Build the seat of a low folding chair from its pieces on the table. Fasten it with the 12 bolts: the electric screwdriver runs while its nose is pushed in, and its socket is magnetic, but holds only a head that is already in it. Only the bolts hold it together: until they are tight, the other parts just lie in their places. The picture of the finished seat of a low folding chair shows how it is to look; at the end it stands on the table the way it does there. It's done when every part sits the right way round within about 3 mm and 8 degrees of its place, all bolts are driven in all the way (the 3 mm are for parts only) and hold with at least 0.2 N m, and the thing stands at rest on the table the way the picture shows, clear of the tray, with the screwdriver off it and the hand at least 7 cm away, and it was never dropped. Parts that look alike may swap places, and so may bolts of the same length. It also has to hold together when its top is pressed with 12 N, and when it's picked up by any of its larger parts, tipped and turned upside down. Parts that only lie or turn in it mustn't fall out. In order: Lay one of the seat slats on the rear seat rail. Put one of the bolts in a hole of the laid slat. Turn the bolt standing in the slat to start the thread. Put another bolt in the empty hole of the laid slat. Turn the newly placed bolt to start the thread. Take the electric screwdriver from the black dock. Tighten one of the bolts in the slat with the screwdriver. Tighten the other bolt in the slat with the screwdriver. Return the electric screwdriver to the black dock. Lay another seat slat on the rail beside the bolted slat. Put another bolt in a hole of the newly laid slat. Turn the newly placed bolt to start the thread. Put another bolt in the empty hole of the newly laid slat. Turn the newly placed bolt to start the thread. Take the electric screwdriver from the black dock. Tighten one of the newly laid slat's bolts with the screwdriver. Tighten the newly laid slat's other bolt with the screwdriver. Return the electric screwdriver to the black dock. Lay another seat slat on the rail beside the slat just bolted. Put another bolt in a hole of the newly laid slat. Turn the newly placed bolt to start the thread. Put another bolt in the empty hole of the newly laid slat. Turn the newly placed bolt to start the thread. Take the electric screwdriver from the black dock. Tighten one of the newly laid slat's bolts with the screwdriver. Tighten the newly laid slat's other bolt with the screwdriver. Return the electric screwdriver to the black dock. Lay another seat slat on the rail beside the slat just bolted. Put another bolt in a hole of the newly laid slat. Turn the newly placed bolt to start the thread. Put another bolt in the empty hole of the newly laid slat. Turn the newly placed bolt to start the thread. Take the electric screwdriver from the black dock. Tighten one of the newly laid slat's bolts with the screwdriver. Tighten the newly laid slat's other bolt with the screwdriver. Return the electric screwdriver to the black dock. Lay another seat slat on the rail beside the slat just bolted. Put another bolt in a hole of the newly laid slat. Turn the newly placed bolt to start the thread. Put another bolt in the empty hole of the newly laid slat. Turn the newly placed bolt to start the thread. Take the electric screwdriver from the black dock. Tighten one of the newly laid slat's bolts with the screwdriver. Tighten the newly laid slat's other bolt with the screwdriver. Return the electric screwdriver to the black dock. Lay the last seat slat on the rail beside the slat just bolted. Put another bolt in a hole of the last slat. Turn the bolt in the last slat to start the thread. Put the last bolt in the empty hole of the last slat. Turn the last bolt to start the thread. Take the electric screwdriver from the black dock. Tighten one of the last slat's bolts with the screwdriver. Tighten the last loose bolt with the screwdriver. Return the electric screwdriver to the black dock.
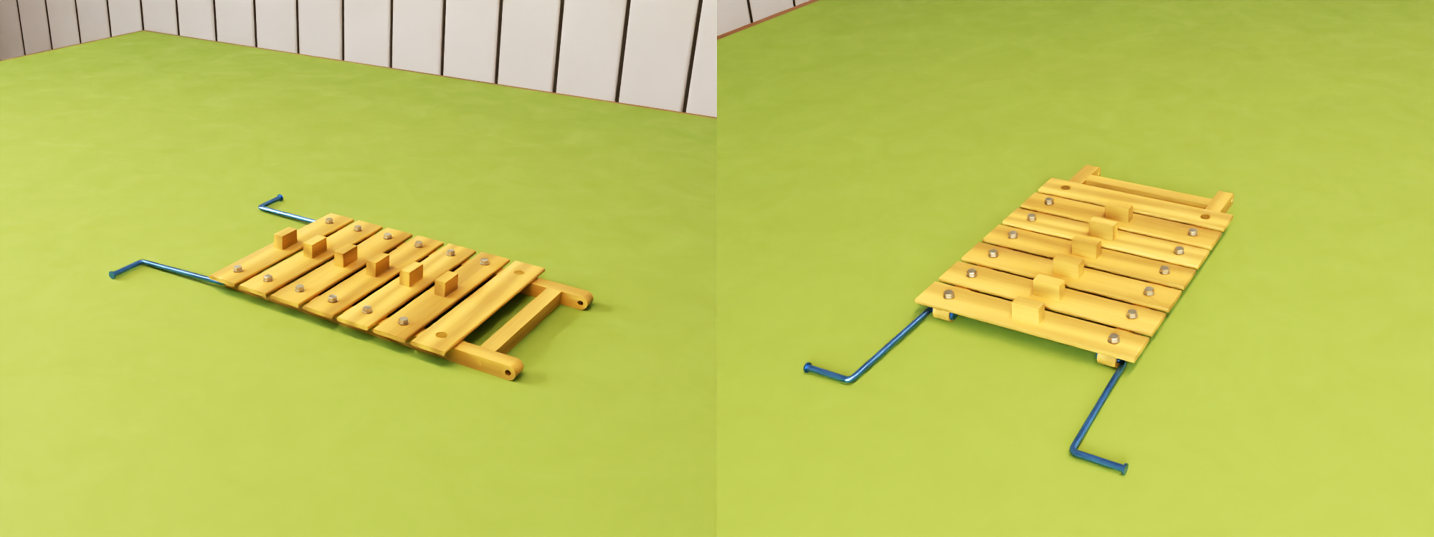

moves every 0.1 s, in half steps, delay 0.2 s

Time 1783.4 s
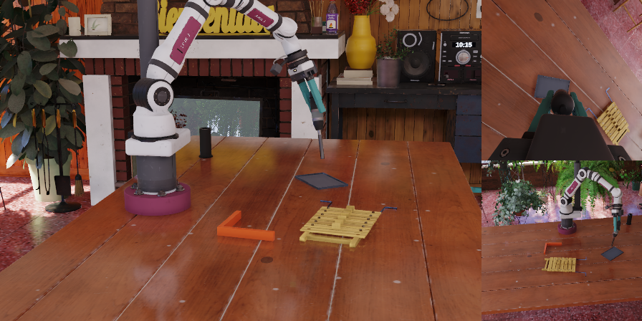C513 R554579729539592492544474414033

R446484579507472507500
R448486579507474507500
R448486579505474505500
R448488575505474505500
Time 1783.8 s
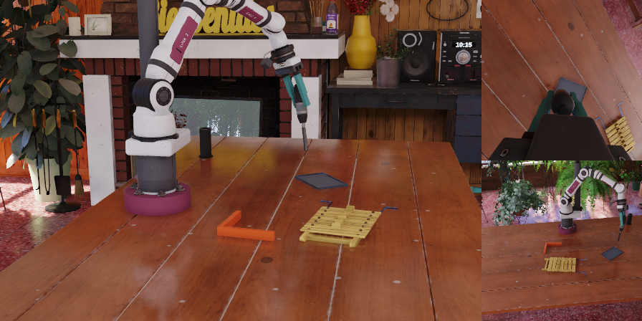C513 R544577746536593503561479424033

R446486575505474505500
R444486575505476507500
R441486572505476507500
R441488570507476505500
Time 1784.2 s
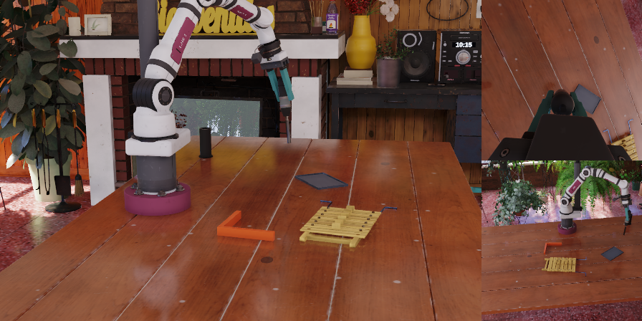C513 R531574764530595513577484438033

R438488567507478505500
R434486564505478505500
R433486560505478505500
R433488558505480505500
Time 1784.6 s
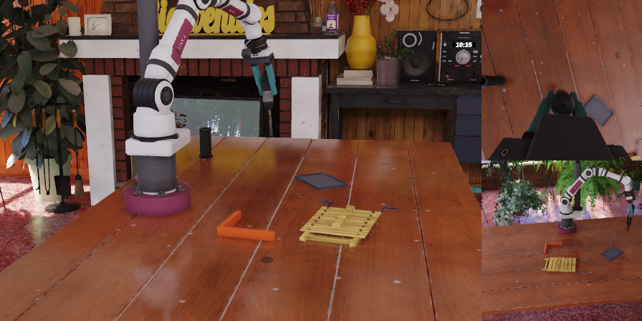C513 R518572779523595520586490451033

R431486560503482505500
R429484559503482505500
R426486557505482505500
R422486552505484505500
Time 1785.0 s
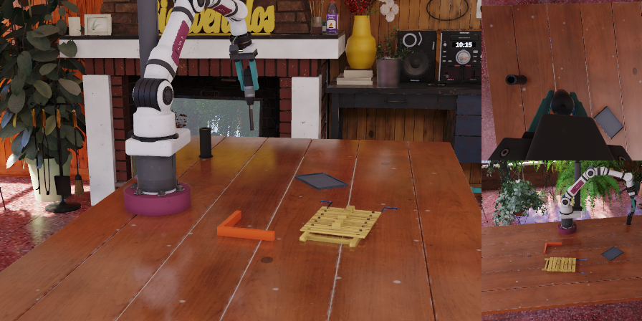C513 R504569791517595525593493463033

R421488548504486503500
R422488544504486503500
R422490542504486503500
R429492537504488503500
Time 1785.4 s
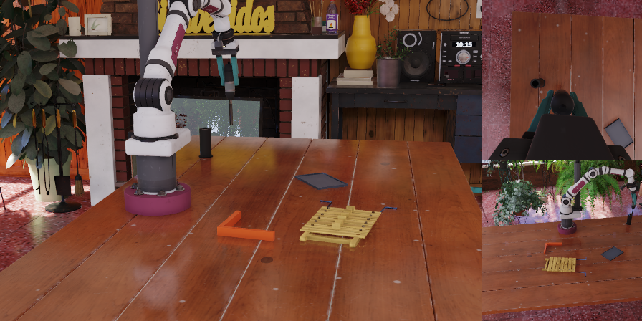C513 R488567802511595529596496474033

R441496529504492503500
R453504521502494502500
R469516512502496502500
R484526507
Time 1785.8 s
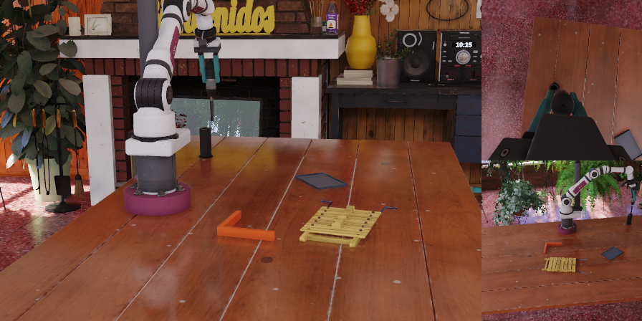C513 R474566809507595531598498481033

R495536503
R500542502
R500550500
R498554500
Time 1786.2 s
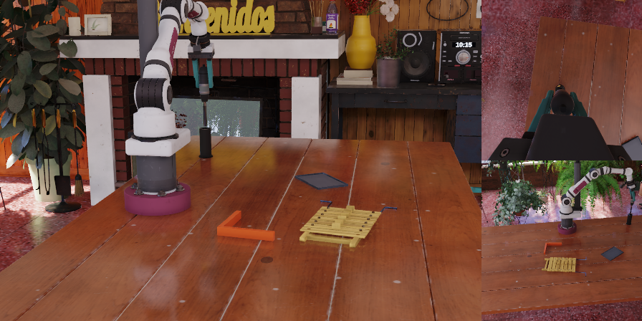C513 R470573811506595532598499483033

R498558500
R498558500500498500500
R498552498
R501540496
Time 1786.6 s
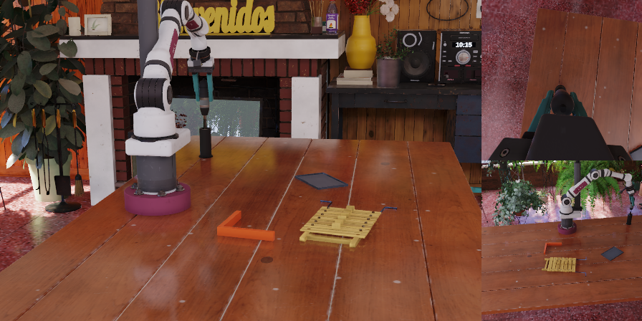C513 R470585811506595532598499483033

R501530496
R500520498
R500512500
R498508500
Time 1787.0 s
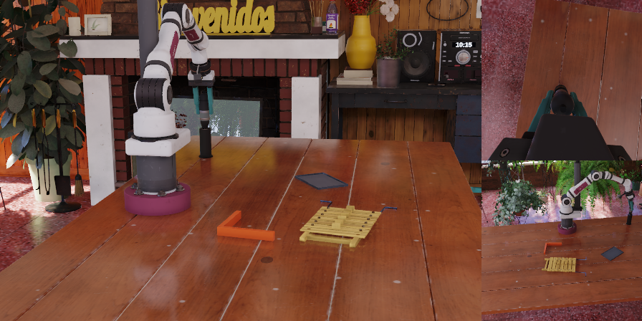C513 R470593810506595532599499483033

R498506500
hold
R500504498
hold
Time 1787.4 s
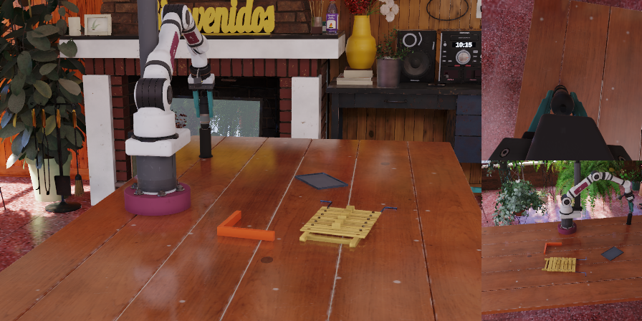C513 R470595811507594532599499483033

hold
hold
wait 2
R498506500498500500522
hold
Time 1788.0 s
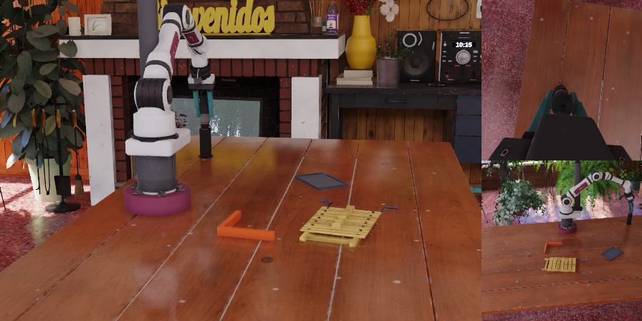C513 R470595811506594532599499483033

hold
R500502500
hold
hold
